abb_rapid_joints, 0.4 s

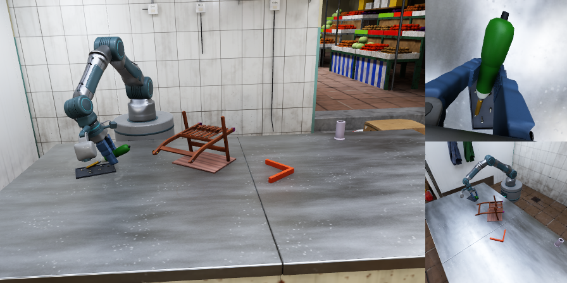R joints 10 50 75 20 70 73, 653 -24 41, -15 36 -92, 99 0 -17, 25. Torso joints 55. Base. Camera 1924 324 534, -95 3 -32, 5 100 -3
MoveAbsJ [9.7,49.9,74.5,20.3,69.6,72.6], vmax, fine, tool0;
g_MoveTo 25.2;
Set_torso [54.5];
Set_base [0.0,0.0,0.0];

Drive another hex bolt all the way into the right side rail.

MoveAbsJ [11.4,51.0,72.4,22.2,69.8,76.7], vmax, fine, tool0;
g_MoveTo 0.0;
